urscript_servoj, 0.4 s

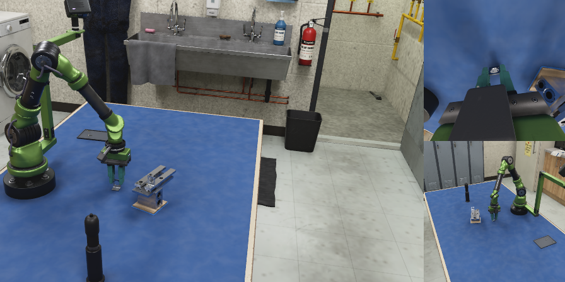R joints 25 22 42 131 -37 40 -63, 297 65 34, 0 0 -100, 100 0 0, 25. Camera 770 -1210 832, -10 90 -42, 99 14 6
servoj([0.4350, 0.3924, 0.7244, 2.2936, -0.6514, 0.6962, -1.0991])
rq_move(186)

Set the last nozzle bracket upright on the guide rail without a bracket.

servoj([0.4801, 0.3479, 0.7674, 2.2836, -0.6055, 0.7469, -1.1695])
rq_move(255)
